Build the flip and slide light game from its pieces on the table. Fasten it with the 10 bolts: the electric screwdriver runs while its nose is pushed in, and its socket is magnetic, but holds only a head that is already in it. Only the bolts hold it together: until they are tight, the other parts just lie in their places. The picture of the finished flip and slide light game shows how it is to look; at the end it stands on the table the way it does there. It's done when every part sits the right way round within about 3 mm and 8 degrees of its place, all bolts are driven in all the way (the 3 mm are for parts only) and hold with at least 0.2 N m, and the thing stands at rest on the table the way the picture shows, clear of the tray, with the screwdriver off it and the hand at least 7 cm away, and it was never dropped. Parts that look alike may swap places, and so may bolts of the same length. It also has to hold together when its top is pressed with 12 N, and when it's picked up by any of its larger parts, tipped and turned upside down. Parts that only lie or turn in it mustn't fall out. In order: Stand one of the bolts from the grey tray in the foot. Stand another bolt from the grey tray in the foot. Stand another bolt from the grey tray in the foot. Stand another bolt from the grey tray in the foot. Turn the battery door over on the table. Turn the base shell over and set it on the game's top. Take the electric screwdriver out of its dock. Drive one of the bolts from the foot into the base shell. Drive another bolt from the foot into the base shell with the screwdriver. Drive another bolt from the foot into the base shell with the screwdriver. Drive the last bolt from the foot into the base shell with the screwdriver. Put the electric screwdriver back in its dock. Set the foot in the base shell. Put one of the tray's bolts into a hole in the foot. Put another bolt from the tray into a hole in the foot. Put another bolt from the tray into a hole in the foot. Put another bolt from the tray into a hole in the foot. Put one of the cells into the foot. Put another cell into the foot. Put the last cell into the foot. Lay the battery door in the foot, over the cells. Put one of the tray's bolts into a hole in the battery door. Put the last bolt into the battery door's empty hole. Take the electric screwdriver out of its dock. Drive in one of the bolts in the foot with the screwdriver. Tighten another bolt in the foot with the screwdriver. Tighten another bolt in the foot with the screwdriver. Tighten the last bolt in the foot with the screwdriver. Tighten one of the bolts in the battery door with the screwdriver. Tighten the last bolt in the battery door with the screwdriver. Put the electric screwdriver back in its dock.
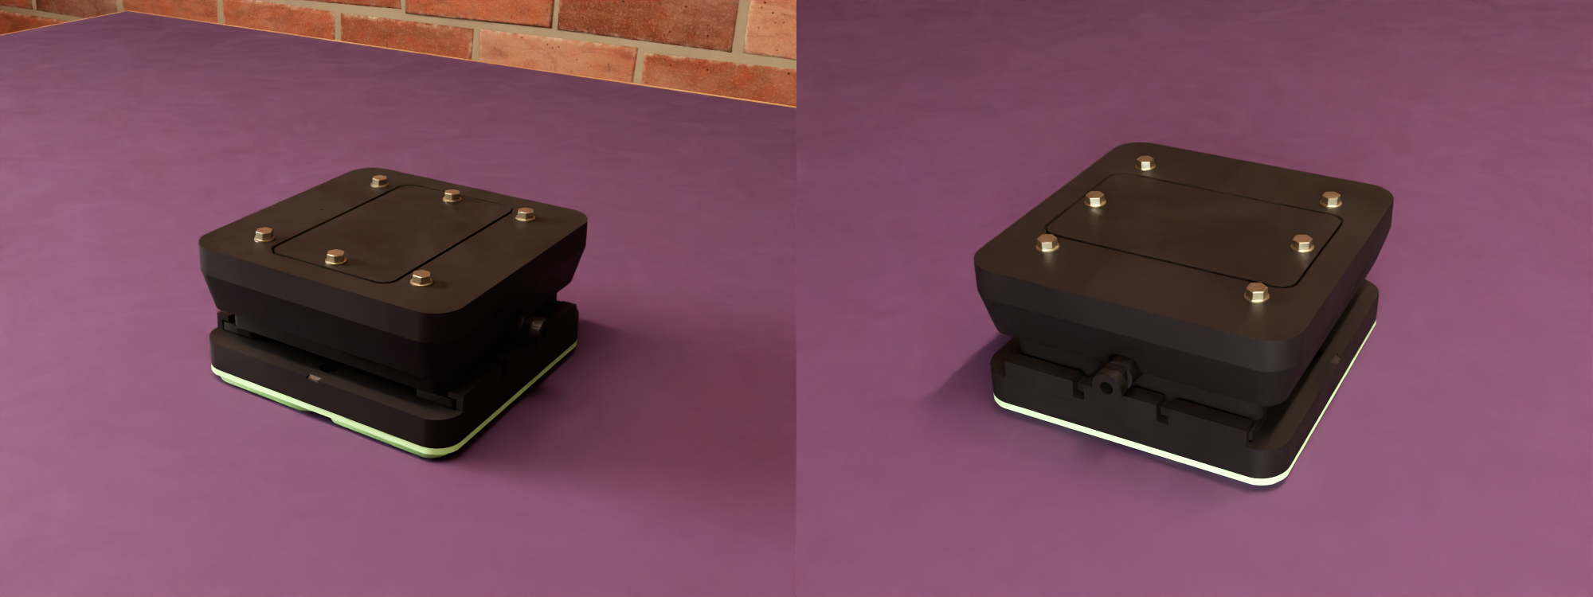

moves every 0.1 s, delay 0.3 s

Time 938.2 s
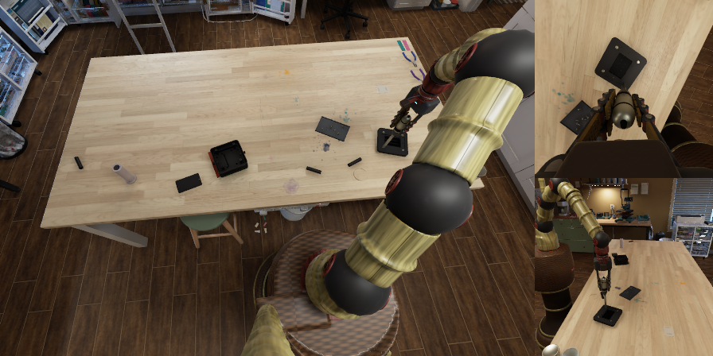C565 R630695397501600500542499409032e586563324

R499498498500460499500
R499497499500459500500
R499497499500460500500
R499498499500462500500
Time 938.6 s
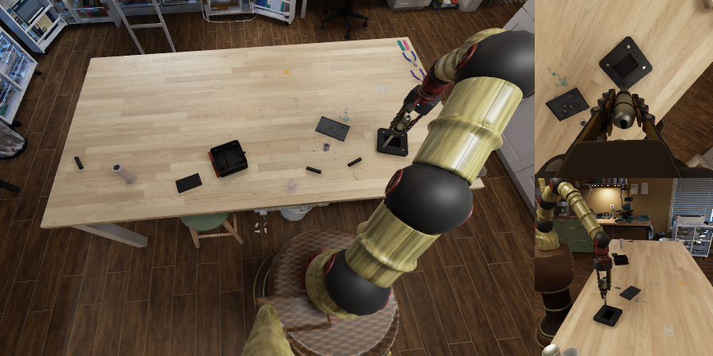C565 R630696397501600500575499434032e586563324

R499498499500468500500
R499497499500477500500
R499497499500487500500
hold
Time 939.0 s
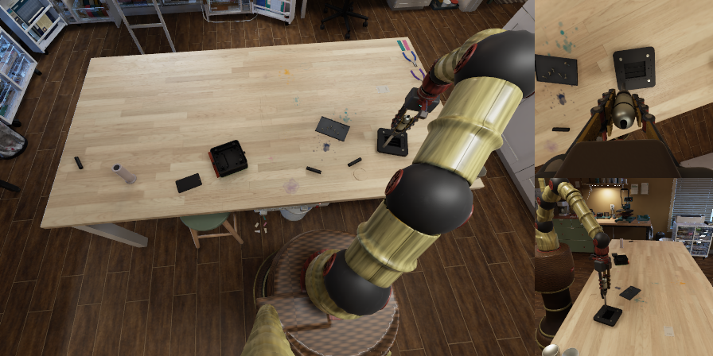C565 R630696397501600500598499478032e586563324

hold
hold
R499497499500499500500
hold
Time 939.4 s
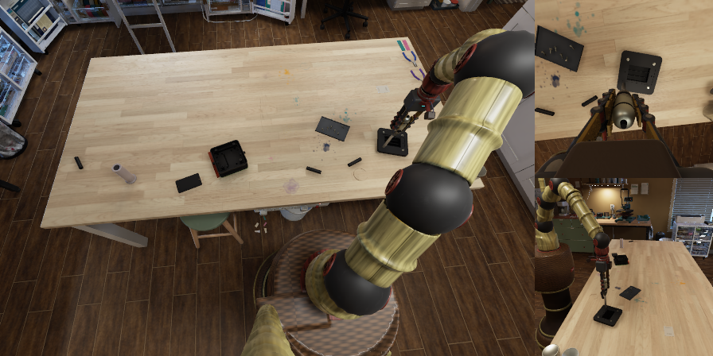C565 R630696397500600500600500500032e587564324

hold
hold
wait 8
R499494498
R498488498
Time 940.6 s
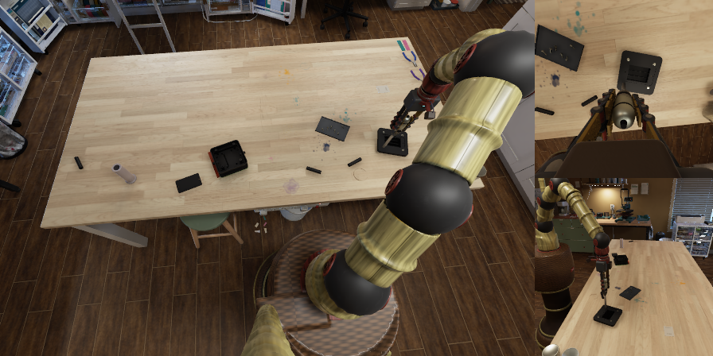C565 R630696397500600500600500501032e587564324

R494478498501501500500
R487468498500503500500
R474465497500505501500
R459470497499508501500
